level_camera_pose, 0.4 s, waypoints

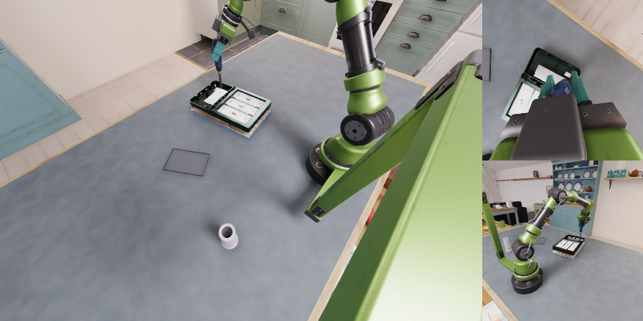R -102 337 718, -51 86 -2, -7 -2 100, 34. Camera 533, 0 84 55, 100 0 0
R474584430449586498493498600034

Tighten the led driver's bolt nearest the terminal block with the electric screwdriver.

R475585430449586498492498600000
